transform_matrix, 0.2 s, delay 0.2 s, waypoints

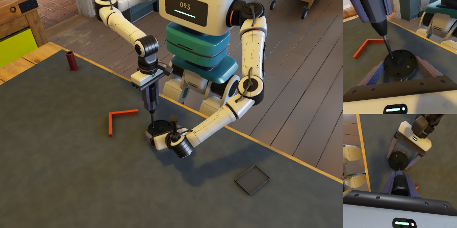R 457 71 172, 1 2 -100, 100 -9 1, 32. L 447 103 28, -41 -71 -57, -87 50 0, 109. Base. Camera 1030 609 930, -55 -42 -72, -61 79 0
right matrix: 0.090 0.996 0.008 0.457 0.996 -0.090 0.015 0.071 0.016 0.007 -1.000 0.172; gripper: 0.032
left matrix: -0.287 -0.865 -0.411 0.447 -0.496 0.501 -0.710 0.103 0.820 0.000 -0.572 0.028; gripper: 0.109
base: 0.000 0.000 0.000

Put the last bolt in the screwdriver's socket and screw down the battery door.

right matrix: 0.090 0.996 0.006 0.459 0.996 -0.090 -0.002 0.072 -0.001 0.006 -1.000 0.173; gripper: 0.000
left matrix: -0.288 -0.866 -0.409 0.446 -0.496 0.500 -0.710 0.103 0.819 -0.001 -0.574 0.028; gripper: 0.099
base: 0.000 0.000 -0.001
